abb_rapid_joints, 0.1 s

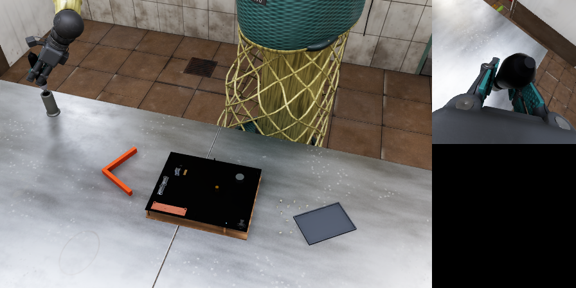R joints 120 57 34 113 50 66 -66, 754 -486 927, 45 -45 -77, -71 -71 0, 29. Torso joints 694. Base. Camera 1246 665 1762, -54 -43 -73, -62 78 0
MoveAbsJ [120.0,57.2,34.4,112.6,49.7,66.1,-66.4], vmax, fine, tool0;
g_MoveTo 29.1;
Set_torso [694.0];
Set_base [0.0,0.0,0.0];

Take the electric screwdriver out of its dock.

MoveAbsJ [122.4,58.3,35.6,113.4,52.0,68.0,-69.3], vmax, fine, tool0;
g_MoveTo 0.0;
Set_torso [697.3];
